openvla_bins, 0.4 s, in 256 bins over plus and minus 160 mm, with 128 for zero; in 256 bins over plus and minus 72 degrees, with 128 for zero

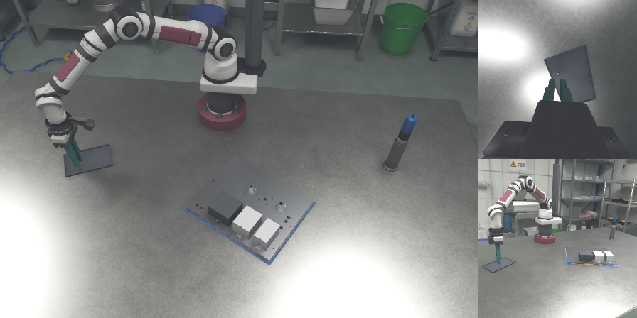R -494 4 1210, 0 66 75, 9 -75 65, 10. Camera 965, 0 -65 -76

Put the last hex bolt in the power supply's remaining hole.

118 135 139 128 129 128 33
